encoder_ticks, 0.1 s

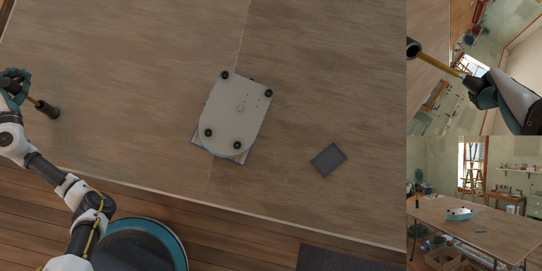R joints 12 24 75 -57 -47 0, 510 -559 259, 0 -98 -19, 100 0 0, 0, tips 16 43 122, 21 50 125, 5 44 122, -13 47 121, -27 62 109. Torso joints 444. Base. Camera -143 -484 1259, 9 -17 -98, -88 -48 0
2187,2316,2906,1400,1516,2052,0,16,43,122,21,50,125,5,44,122,-13,47,121,-27,62,109,444,0,0,2048

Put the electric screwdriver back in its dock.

2187,2315,2908,1405,1514,2048,0,21,61,115,18,27,112,4,42,121,-13,47,121,-26,62,109,444,0,0,2048
